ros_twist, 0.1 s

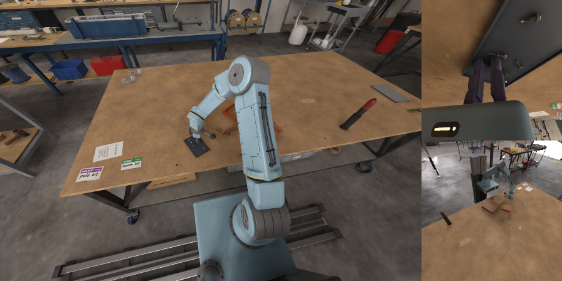R 526 147 16, 3 6 -100, -93 37 0, 11. Base. Camera 13 170 675, 60 -12 -79, -20 -98 0

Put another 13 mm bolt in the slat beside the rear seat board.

twist: {linear: {x: 0.000, y: 0.000, z: 0.000}, angular: {x: 0.00, y: 0.00, z: 0.00}}
gripper: {position: 0.000}
cmd_vel: {linear: {x: 0.000, y: 0.000}, angular: {z: 0.00}}
